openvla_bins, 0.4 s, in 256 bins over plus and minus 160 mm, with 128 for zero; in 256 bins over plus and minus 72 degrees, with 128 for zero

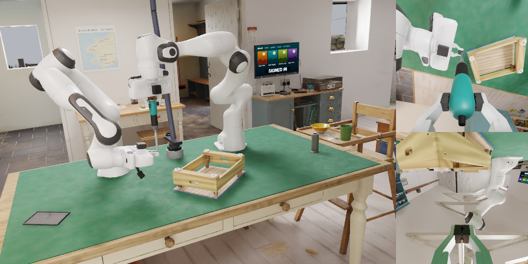R -190 95 1465, 91 -7 40, -40 -22 89, 2. L -193 -121 1406, 7 96 26, 76 -22 62, 35. Camera 650, -6 -96 -27

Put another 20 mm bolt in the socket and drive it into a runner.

128 128 128 128 128 128 0 127 128 129 129 143 132 79
